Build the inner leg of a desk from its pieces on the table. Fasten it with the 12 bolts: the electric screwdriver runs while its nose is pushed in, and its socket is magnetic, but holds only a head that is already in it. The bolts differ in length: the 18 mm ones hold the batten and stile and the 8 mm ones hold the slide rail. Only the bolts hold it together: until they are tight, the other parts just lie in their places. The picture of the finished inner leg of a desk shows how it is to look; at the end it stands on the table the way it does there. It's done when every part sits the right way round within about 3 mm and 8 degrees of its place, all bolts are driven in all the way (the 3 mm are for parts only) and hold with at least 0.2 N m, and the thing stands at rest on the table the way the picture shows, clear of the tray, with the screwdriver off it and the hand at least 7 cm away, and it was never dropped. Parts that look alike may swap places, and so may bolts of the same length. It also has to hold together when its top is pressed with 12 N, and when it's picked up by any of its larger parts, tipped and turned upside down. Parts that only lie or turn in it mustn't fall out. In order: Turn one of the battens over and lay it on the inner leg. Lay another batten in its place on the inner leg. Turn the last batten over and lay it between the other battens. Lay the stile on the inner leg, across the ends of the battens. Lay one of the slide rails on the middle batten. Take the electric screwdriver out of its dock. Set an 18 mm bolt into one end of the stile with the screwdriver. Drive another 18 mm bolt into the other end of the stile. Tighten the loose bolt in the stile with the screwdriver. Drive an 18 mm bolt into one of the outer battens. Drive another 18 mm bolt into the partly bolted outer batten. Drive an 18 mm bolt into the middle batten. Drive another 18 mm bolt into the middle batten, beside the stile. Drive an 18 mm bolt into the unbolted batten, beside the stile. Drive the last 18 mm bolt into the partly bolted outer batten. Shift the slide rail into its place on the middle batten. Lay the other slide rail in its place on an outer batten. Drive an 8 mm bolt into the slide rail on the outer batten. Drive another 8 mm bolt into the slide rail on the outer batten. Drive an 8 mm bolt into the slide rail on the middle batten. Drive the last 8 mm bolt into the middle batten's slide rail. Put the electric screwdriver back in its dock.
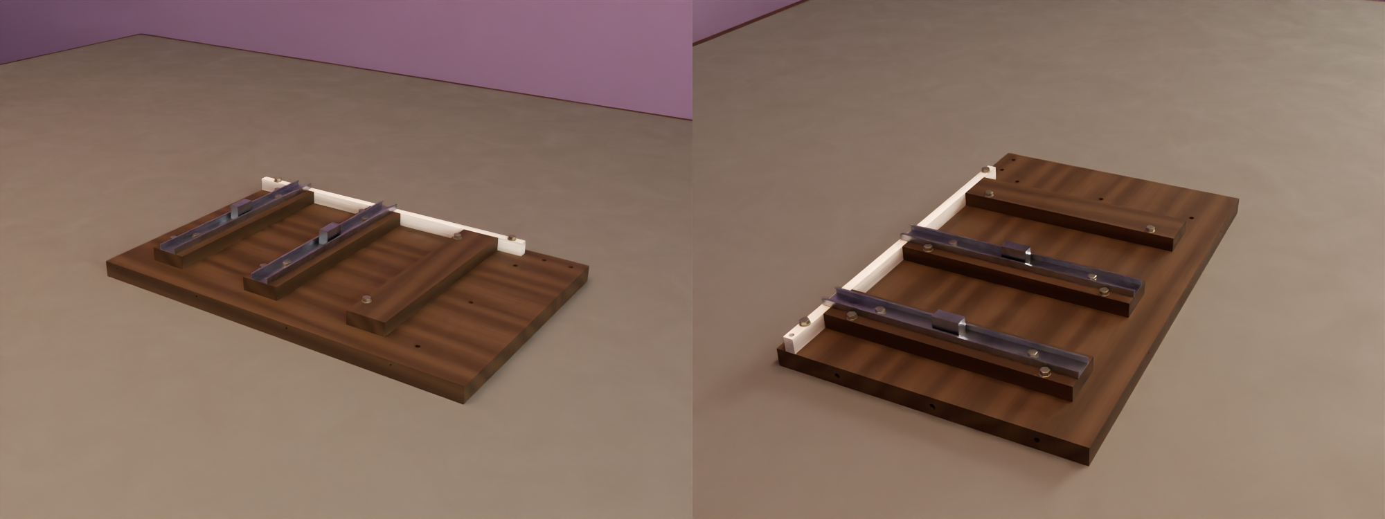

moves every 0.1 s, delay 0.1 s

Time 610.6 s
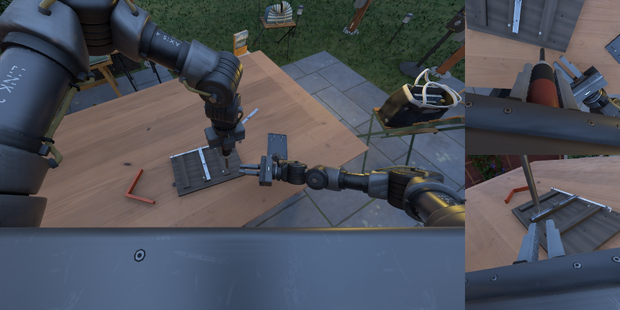C560 R509669325404522516516499599013e618614284 L495637326500600501594500535032e444534326 E500560

R540511523498498468500 L463506527
R543512523497497465500 L461507529
R544511523497497465500 L461508529
R545510523497497465500 L460508529
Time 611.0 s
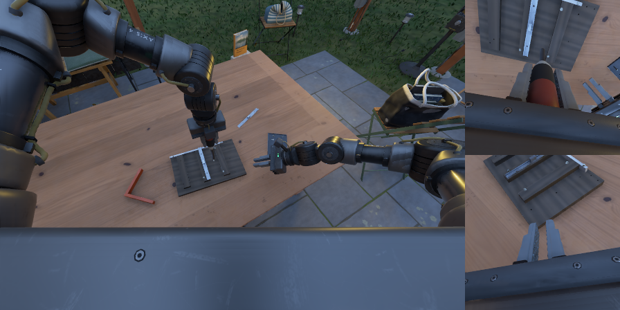C560 R527673334424564512512495599013e624597295 L479640338500600500594500535032e432534326 E500560

R545509523496497465500 L461506527e476502498
R545507523496496464500 L465507525500500500500
R546506524495496464500 L470512521e480517499
R544508522495497467500 L479516514
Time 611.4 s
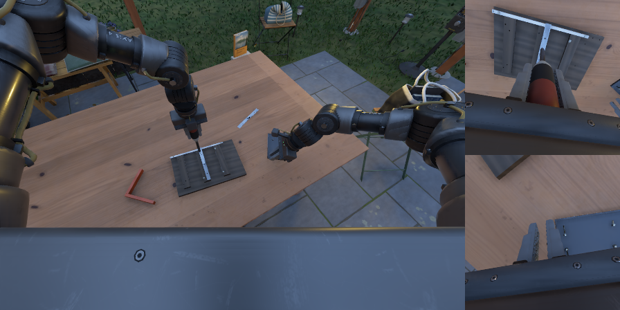C560 R547678344465594506504495600013e617582309 L463644349500600500594500535032e420537326 E500560

R536512518496497472500 L489515506
R525515511497498480500 L498510501
R512515504498499490500 L501504498500500501500
R503512499
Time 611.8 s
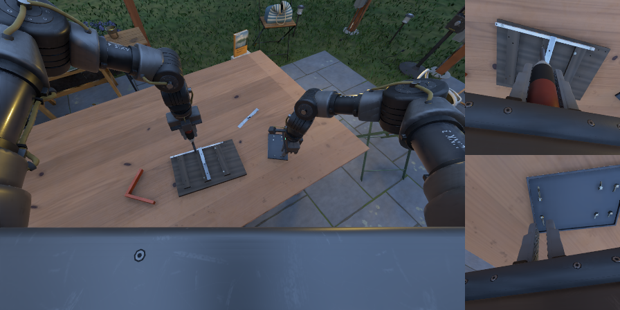C560 R561682351499600500500500600013e601577319 L459650351500600500594500535032e417543325 E500560

R499506499 L501498499
hold
hold
L500499500
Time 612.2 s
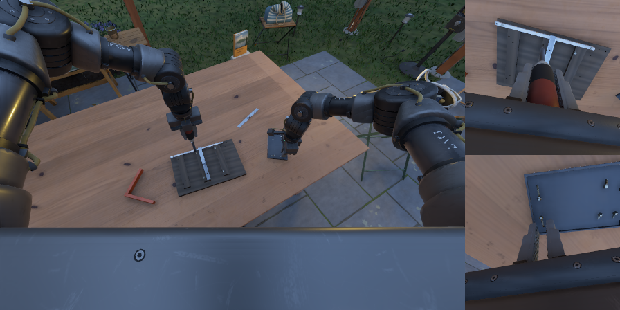C560 R561685351500600500500500600013e598579320 L459650351499600500594501535032e417543326 E500560

hold
hold
hold
hold
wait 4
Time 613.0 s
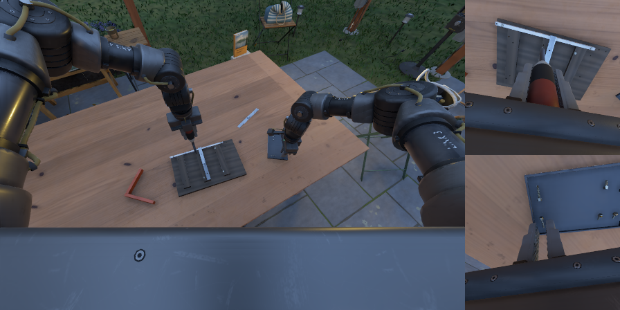C560 R560685351500600500500500600013e598579320 L459650351499600500594501535032e417543326 E500560

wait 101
R500500499500500500503
R501502499498500500500 L500501501
R501505500495500501500 L500504503
R500508500493500501495 L500505503
R500511499492500501500 L500505501
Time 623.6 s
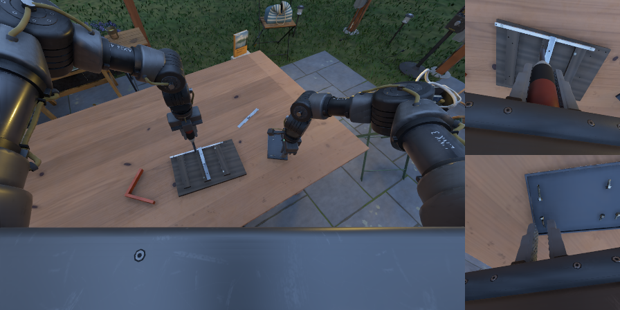C560 R561686351500600496500504600016e596580320 L459651352499600500594501535032e418544326 E500560

R500510499494500501500 L500505500
R500507500497500500500 L500504500
R500504500 L500503500
L500505500
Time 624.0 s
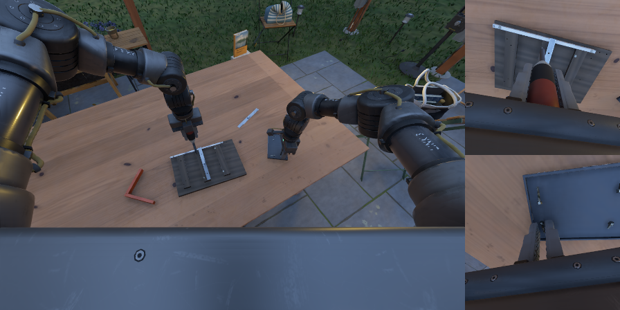C560 R561690351499599488500512599011e590583321 L459653353499600500594501535032e418546326 E500560

L500505500
hold
hold
R500500500500500500496
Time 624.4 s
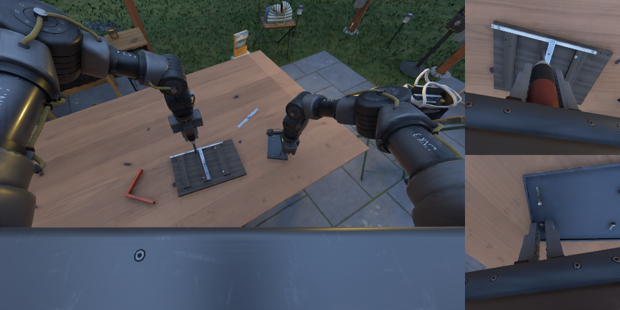C560 R561690351499599487500513599011e590583321 L459655353499600500594501535032e419547326 E500560

hold
L500499500
hold
R500500500500500500497
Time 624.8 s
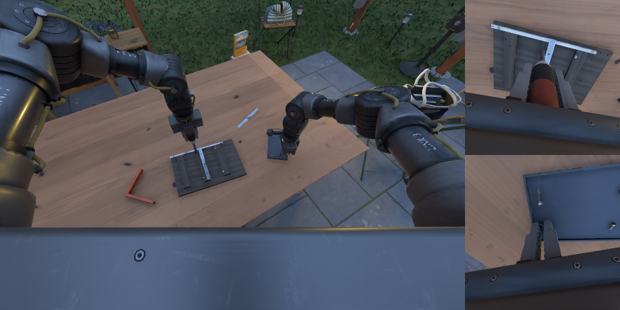C560 R561690351499599487500513599007e589583321 L459655353499600500594501535032e418547327 E500560

hold
hold
R500500501501500500504
R501500504
R501499504
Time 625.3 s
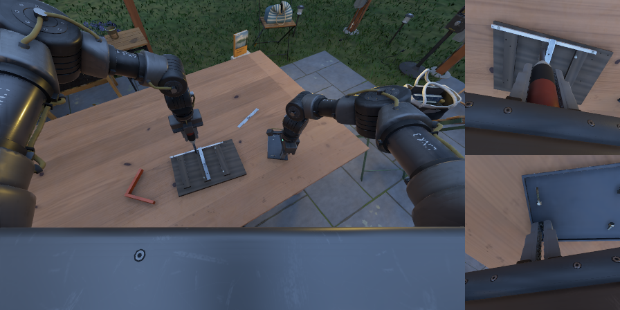C560 R561690352499599488499512599006e589583321 L459655353499600500594501535032e418547326 E500560

R500499502500500500514
R500500500500500500504
R500500500500500500493
hold
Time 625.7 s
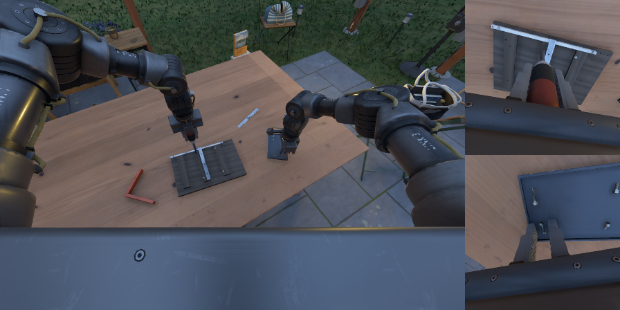C560 R561690352499599488500512599012e589583321 L459655353499600500594501535032e418547326 E500560

hold
R501500500502500500500
R503500500505500499500
R504500500508500499500
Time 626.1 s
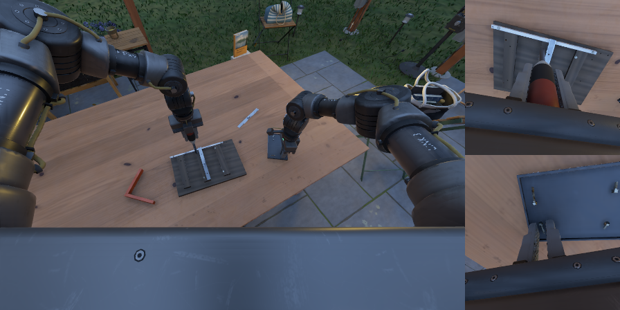C560 R561690352499599490500510599013e589583321 L459655353499600500594501535032e419547326 E500560

R505500500508500499503
R503501499506500500500
R501502499
hold
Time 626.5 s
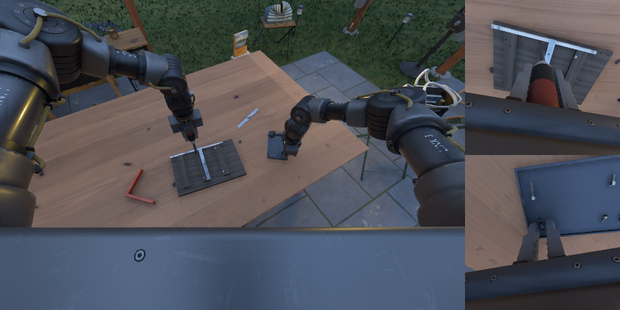C560 R562690353500600500500500600016e596582319 L459655353499600500594501535032e418547326 E500560

R500501500500500500495
hold
R500500500500500500494
R500500499500500500496
hold
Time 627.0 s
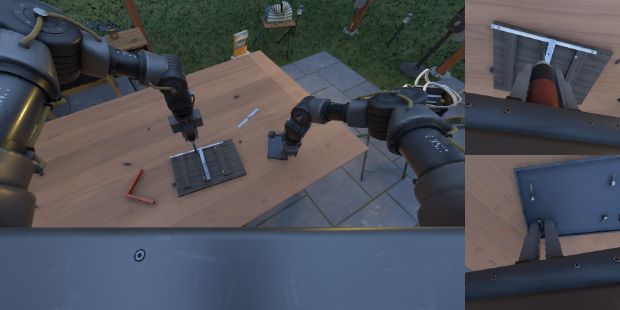C560 R563691353500600500500500600009e596583319 L459655353499600500594501535032e418547326 E500560

R500500499500500500497
hold
hold
hold
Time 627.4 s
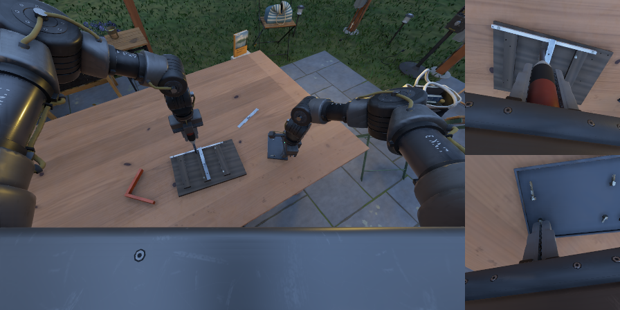C560 R563691352500600500500500600002e596583319 L459655353499600500594501535032e418547326 E500560

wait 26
R500499500
R500494500 L500501500
R499485499500500501500 L500504500
R496473496501500505500 L500505500
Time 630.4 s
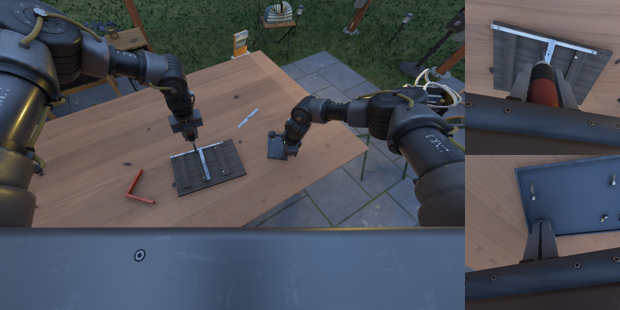C560 R563690352500600500500500600002e597582319 L459655353499600500594501535032e418547326 E500560

R491464491502501511500 L500504500e497509500
R485459484502502518500 L500505499
R479458480503503525500
R477464477503503529500 L500504500e497507499
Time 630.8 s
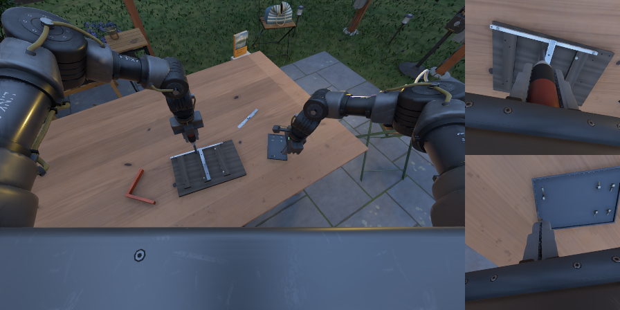C560 R559677349485599503501497600002e610575316 L459658353499600500594501535032e418551327 E500560

R478469477503503530500e551506460
R479474476503503531500
R478476477503503531500 L500504500
R478482476503503531500
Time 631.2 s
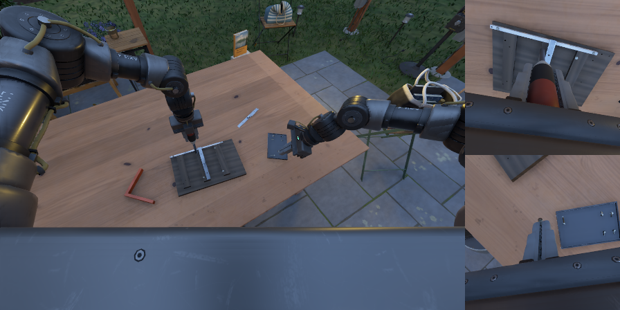C560 R549662339447584509508495600002e631576300 L459656353499600500594501535032e418551327 E500560

R478484478503502531500
R479489477503502531500 L499504500
R480494477503502531500
R481500476502502531500
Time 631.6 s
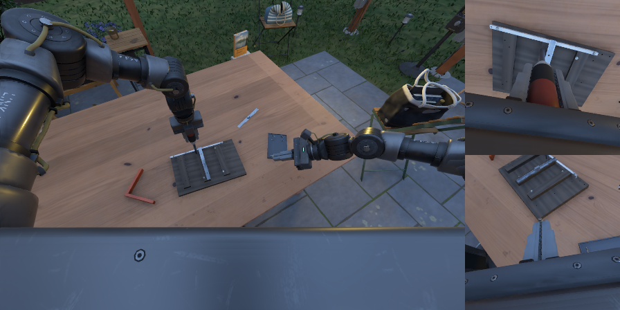C560 R540655329416553513513496599002e640585285 L459657353499600500594501535032e418551327 E500560

R483504477502501529500
R487506482502501523500
R492507488501501515500
R496505494501500507500
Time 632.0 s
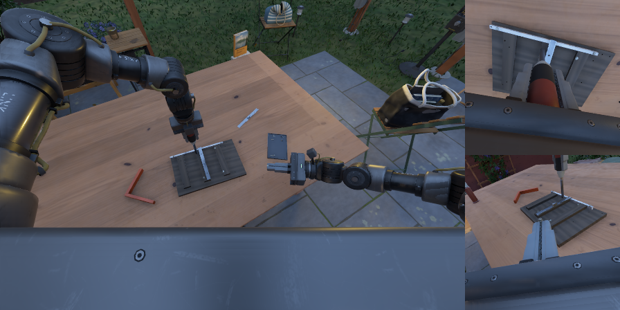C560 R533656319402515516516499599002e637600275 L459657353499600500594501535032e417551327 E500560

R498502498500500502500 L500504500
hold
L500504500
hold
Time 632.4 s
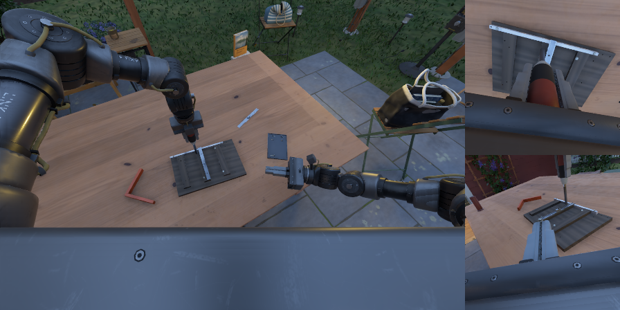C560 R532657318402509516516500599002e636604274 L459657353499600500594501535032e418551327 E500560

hold
L500504500
hold
hold
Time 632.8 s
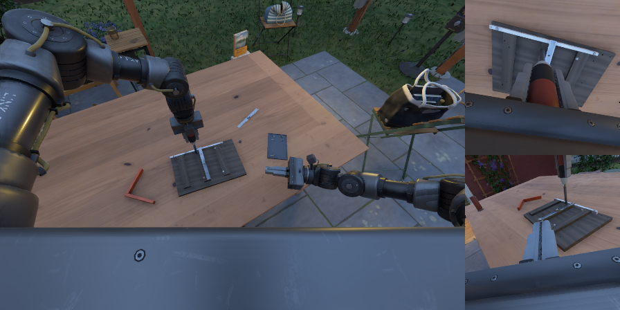C560 R532657318402509516516500599002e636604274 L459657353499600500594501535032e418551327 E500560

hold
hold
L500504500
hold
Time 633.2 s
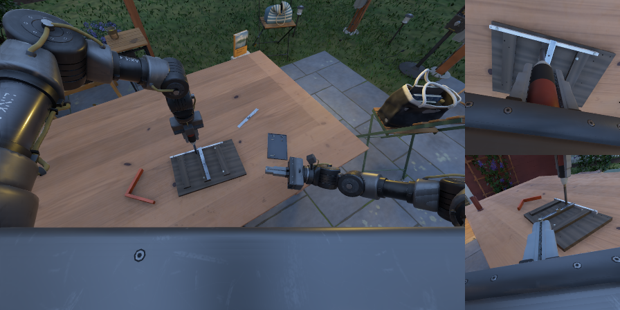C560 R532657318402509516516500599002e636604274 L459657353499600500594501535032e418551327 E500560

hold
hold
L500504500
hold
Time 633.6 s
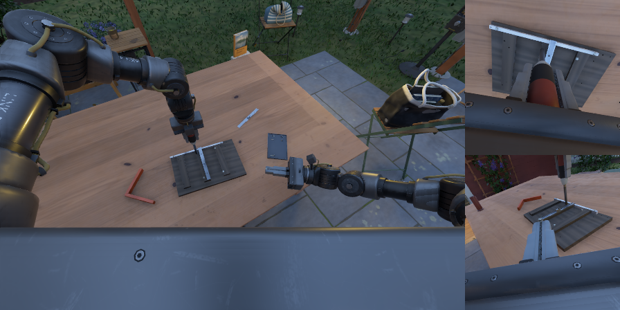C560 R532657318402509516516500599002e636604274 L459658353499600500594501535032e418552327 E500560

hold
hold
L499504500
hold
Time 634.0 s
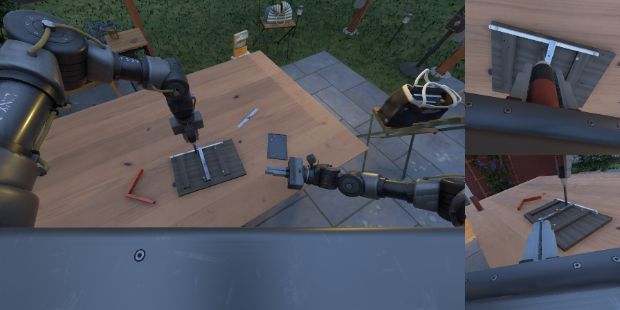C560 R532657318402509516516500599002e636604274 L459658353499600500594501535032e418552327 E500560

hold
hold
L500504500
hold
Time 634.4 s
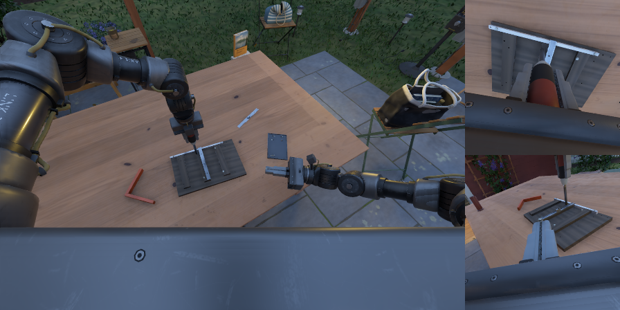C560 R532657318402509516516500599002e636604274 L459658353499600500594501535032e418552327 E500560

hold
hold
hold
L500504500
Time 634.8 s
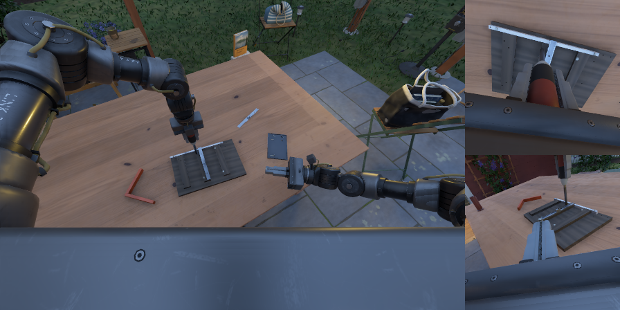C560 R532657318402509516516500599002e636604274 L459658353499600500594501535032e418552327 E500560

hold
L500504500
hold
hold
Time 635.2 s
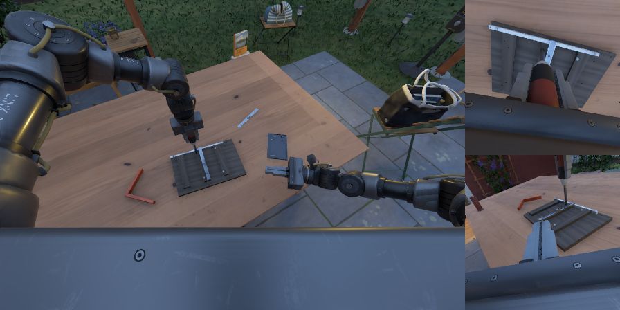C560 R532657318402509516516500599002e636604274 L459658353499600500594501535032e418552327 E500560

hold
L500504500
hold
hold
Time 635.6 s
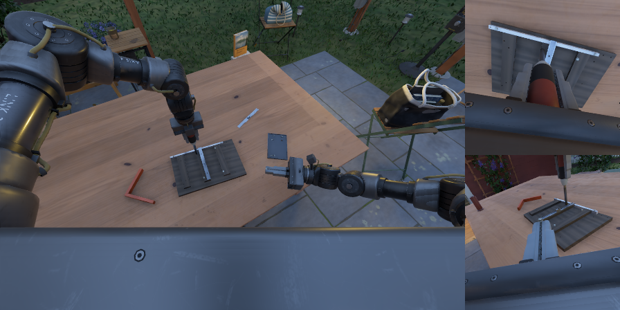C560 R532657318402509516516500599002e636604274 L459658353499600500594501535032e418552327 E500560

hold
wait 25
L497503500501500497500
L491502498503500490500
L485501496506500484500
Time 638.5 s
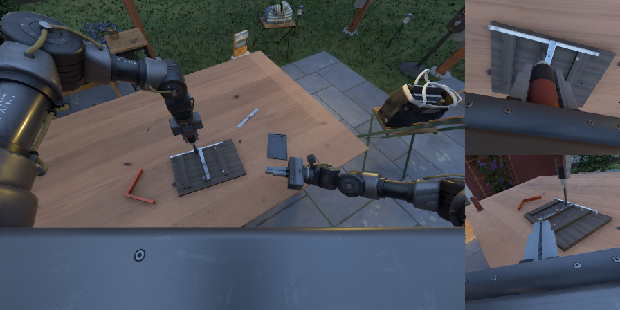C560 R532657318402509516516500599002e636604274 L458658353502600501594498535032e416552326 E500560

L482502494507500482500
L483504494507500482500
L484507494506500482500
L486503495505500485500
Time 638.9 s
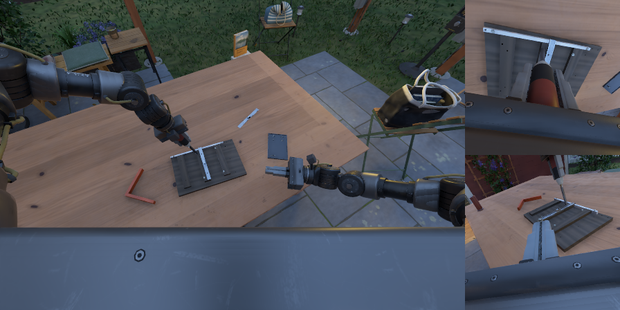C560 R532657318402509516516500599002e637604274 L451659350529595511589469533031e392556317 E500560

L492492497503500492500
R499501501 L499483499501500498500
R494503502 L501481501
R485506503 L503483498
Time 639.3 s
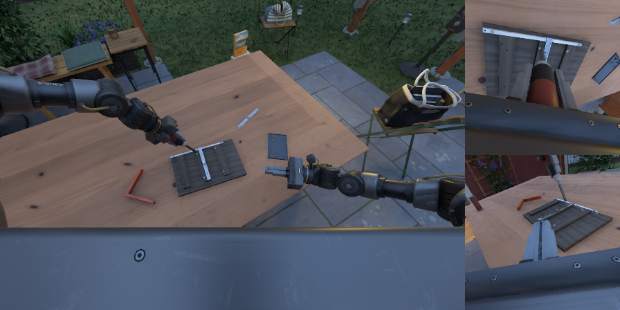C560 R532657318402509516516500599002e636604274 L448655349539591515585458531031e379557308 E500560

R472510504e481514513 L507479495499500502500
R461513505 L515476491499500504500
R455515508 L526479486498500506500e523479516
R455516508 L535483482497500507500
